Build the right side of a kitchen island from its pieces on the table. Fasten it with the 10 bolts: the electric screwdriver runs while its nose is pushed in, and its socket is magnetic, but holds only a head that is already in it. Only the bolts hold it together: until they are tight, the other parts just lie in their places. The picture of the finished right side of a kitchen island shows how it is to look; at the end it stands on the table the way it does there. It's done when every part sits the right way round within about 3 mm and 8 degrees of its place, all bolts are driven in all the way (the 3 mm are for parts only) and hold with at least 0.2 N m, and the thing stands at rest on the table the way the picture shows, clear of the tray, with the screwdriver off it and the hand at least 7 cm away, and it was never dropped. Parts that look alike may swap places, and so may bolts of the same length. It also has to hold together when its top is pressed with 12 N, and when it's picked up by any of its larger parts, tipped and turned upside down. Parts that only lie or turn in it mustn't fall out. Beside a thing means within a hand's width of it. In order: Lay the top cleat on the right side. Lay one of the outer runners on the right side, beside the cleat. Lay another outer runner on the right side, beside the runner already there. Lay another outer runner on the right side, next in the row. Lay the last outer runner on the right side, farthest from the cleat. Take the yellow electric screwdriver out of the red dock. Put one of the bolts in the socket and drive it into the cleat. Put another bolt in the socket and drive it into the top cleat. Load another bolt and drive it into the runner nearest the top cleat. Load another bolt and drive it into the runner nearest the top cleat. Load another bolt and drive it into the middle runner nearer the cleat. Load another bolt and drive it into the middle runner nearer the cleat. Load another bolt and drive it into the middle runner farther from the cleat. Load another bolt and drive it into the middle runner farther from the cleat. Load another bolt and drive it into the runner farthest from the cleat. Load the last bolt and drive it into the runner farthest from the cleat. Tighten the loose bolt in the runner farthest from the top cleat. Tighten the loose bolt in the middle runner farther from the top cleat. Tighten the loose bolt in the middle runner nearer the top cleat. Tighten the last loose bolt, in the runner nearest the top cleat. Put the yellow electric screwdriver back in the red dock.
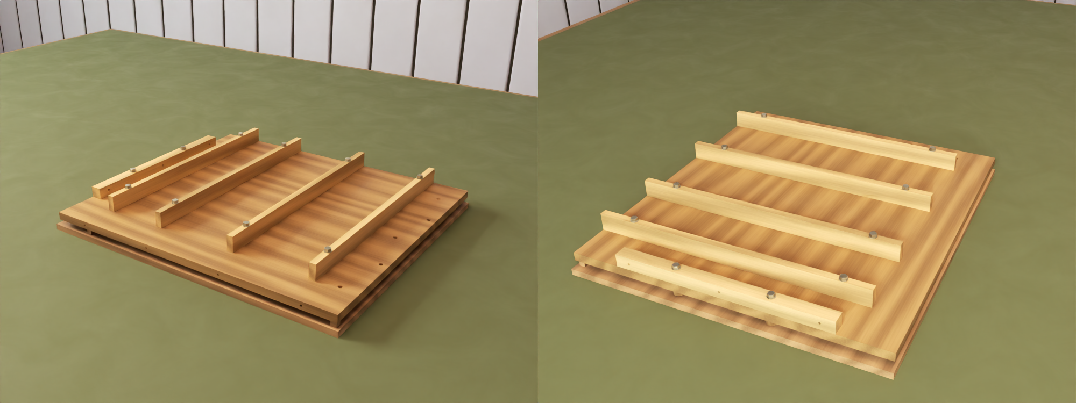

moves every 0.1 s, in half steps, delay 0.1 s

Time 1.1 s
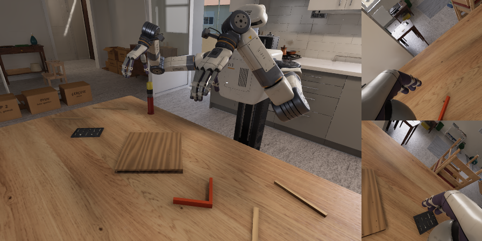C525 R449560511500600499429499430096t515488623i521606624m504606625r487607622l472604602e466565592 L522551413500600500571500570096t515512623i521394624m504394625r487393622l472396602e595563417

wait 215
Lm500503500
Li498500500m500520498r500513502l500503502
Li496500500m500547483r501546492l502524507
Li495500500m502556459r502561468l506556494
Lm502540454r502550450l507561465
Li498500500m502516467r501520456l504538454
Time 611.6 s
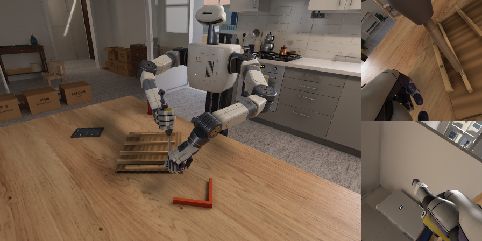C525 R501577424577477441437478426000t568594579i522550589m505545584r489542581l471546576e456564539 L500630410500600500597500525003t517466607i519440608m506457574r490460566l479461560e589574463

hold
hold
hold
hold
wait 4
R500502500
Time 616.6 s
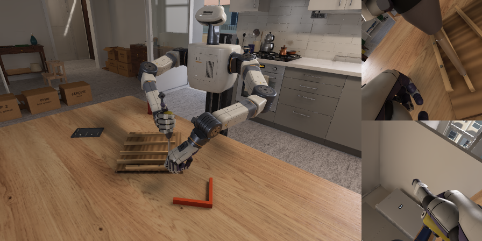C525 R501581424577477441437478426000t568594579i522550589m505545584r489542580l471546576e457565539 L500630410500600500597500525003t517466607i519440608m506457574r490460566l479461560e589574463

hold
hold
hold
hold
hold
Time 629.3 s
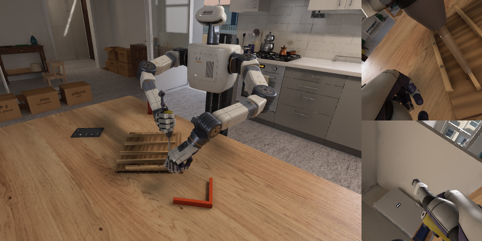C525 R501580425577478441437480425000t568594579i522550588m505545584r489542580l471546576e455565540 L500630410500600500597500525003t517466607i519440608m506457574r490460566l479461560e589574463

R500498500496500500500
hold
hold
hold
hold
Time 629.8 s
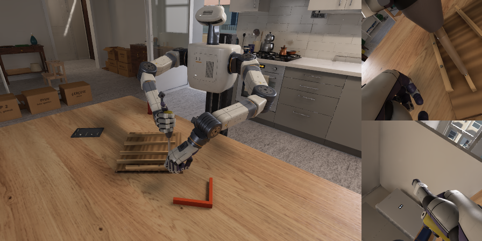C525 R501580425577477441437478426000t568594579i522550588m505545584r489541580l471546576e456565539 L500630410500600500597500525003t517466607i519440608m506457574r490460566l479461560e589574463

hold
hold
hold
hold
hold
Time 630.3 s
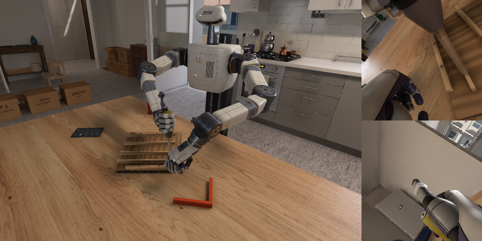C525 R501580425577477441437478426000t568594579i522550588m505545584r489541580l471546576e456565539 L500630410500600500597500525003t517466607i519440608m506457574r490460566l479461560e589574463

Ri500498495
hold
hold
Rr500500494
hold
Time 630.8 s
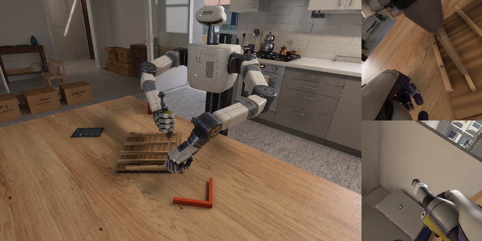C525 R501580425578477441437478426000t568594579i522549588m505545584r489541580l471546576e456565539 L500630410500600500597500525003t517466607i519440608m506457574r490460566l479461560e589574463

hold
hold
hold
hold
hold
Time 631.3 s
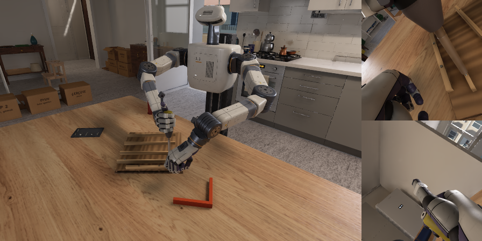C525 R501580425578477441437478426000t568594579i522549588m505545584r489541580l471546576e456565539 L500630410500600500597500525003t517466607i519440608m506457574r490460566l479461560e589574463

hold
hold
hold
hold
hold
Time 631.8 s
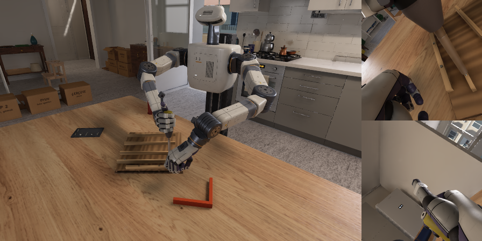C525 R501580425577477441437478426000t568594579i522549588m505545584r489541580l471546576e456565539 L500630410500600500597500525003t517466607i519440608m506457574r490460566l479461560e589574463

hold
hold
hold
hold
hold
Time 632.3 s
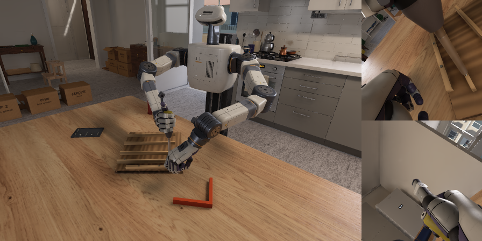C525 R501580425578477441437478426000t568594579i522549588m505545584r489541580l471546576e456565539 L500630410500600500597500525003t517466607i519440608m506457574r490460566l479461560e589574463

hold
hold
hold
hold
hold
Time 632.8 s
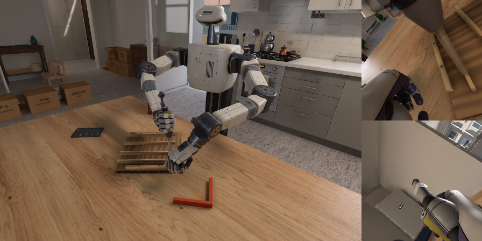C525 R501580425578477441437478426000t568594579i522549588m505545584r489541580l471546576e456565539 L500630410500600500597500525003t517466607i519440608m506457574r490460566l479461560e589574463

Ri500498496
hold
hold
hold
hold
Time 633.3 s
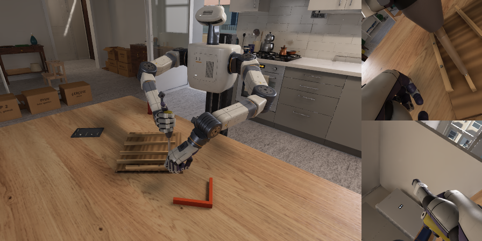C525 R501580425578477441437478426000t568594579i522549588m505545584r489541580l471546576e456565539 L500630410500600500597500525003t517466607i519440608m506457574r490460566l479461560e589574463

hold
hold
hold
R501498498
hold
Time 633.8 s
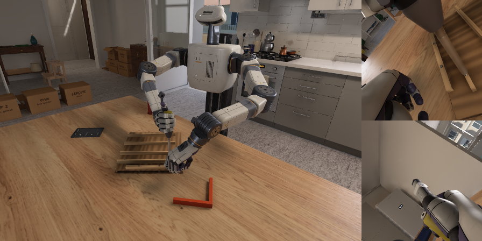C525 R501580425577477441437478426000t568594579i522549588m505545584r489541580l471546576e456565539 L500630410500600500597500525003t517466607i519440608m506457574r490460566l479461560e589574463

R501498498
R501498498
R501500498
R500504500
hold
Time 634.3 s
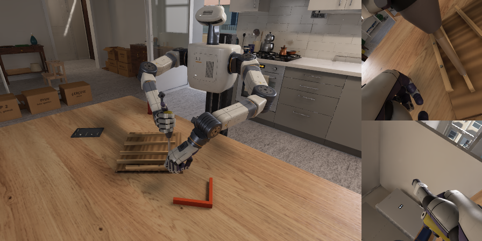C525 R501580424578477441437478425000t568594579i522549588m505545584r489541580l471546576e457566539 L500630410500600500597500525003t517466607i519440608m506457574r490460566l479461560e589574463

R502502501
hold
hold
hold
hold
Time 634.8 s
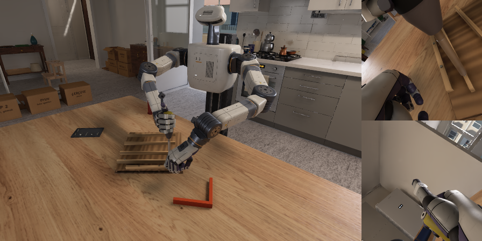C525 R501581424578477441437478426000t568594579i522549588m505545584r489541580l471546576e457566539 L500630410500600500597500525003t517466607i519440608m506457574r490460566l479461560e589574463

hold
R500500500
hold
hold
hold
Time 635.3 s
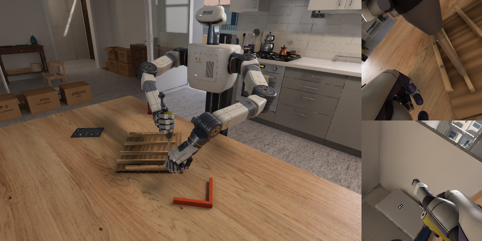C525 R501581424578477441437478425000t568594579i522549588m505545584r489541580l471546576e457566539 L500630410500600500597500525003t517466607i519440608m506457574r490460566l479461560e589574463

hold
hold
hold
hold
hold
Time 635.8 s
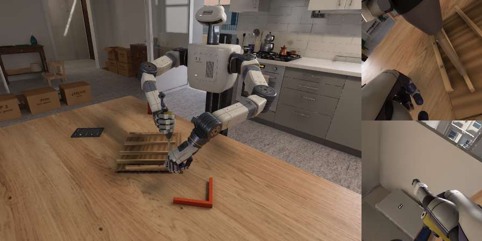C525 R501581424578477441437478425000t568594579i522549588m505545584r489541580l471546576e457566539 L500630410500600500597500525003t517466607i519440608m506457574r490460566l479461560e589574463

hold
hold
hold
R501500503
hold
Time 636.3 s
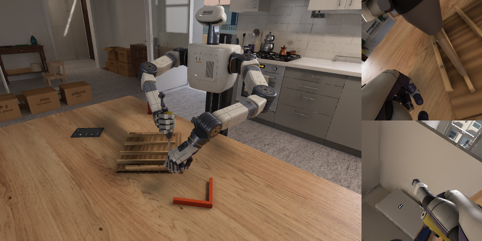C525 R501581424578477441437478425000t568594579i522549588m505545584r489541580l471546576e457566539 L500630410500600500597500525003t517466607i519440608m506457574r490460566l479461560e589574463

R499500502
hold
R499500497
hold
R502500496
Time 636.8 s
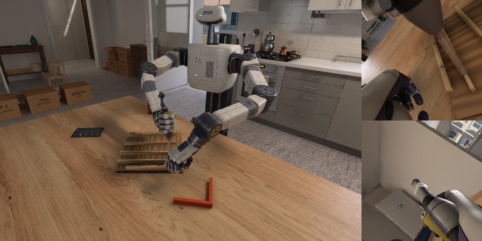C525 R501581424578477441437478425000t568594579i522549588m505545584r489541580l471546576e457566539 L500630410500600500597500525003t517466607i519440608m506457574r490460566l479461560e589574463

R502500496
hold
R503500499
R504500502
R502500505
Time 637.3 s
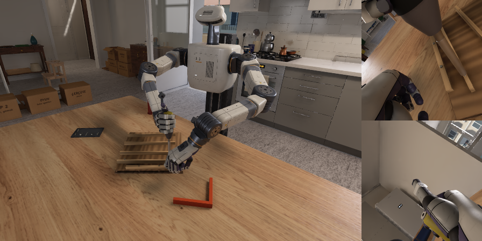C525 R501581424578477441437478425000t568594579i522549588m505545584r489541580l471546576e457566539 L500630410500600500597500525003t517466607i519440608m506457574r490460566l479461560e589574463

hold
R497500505i500498496
hold
R497500501
R498500495
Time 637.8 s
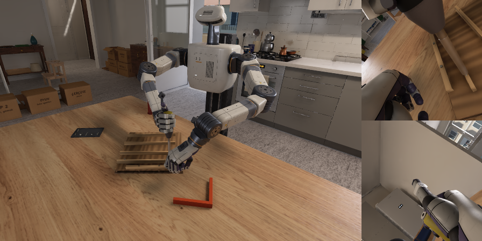C525 R501581425578477441437478426000t568594579i522549588m505545584r489541580l471546576e456566539 L500630410500600500597500525003t517466607i519440608m506457574r490460566l479461560e589574463

R499500493
R502500492
R503500495
R503500497
R504500502
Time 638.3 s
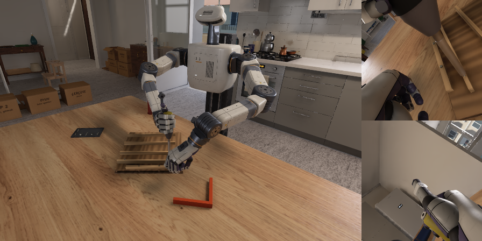C525 R501581424578477441437478425000t568594579i522549588m505544584r489541580l471546576e457566539 L500630410500600500597500525003t517466607i519440608m506457574r490460566l479461560e589574463

R505500504m500499494
R501500507
R501502507
R498502508i500498496
R499502502
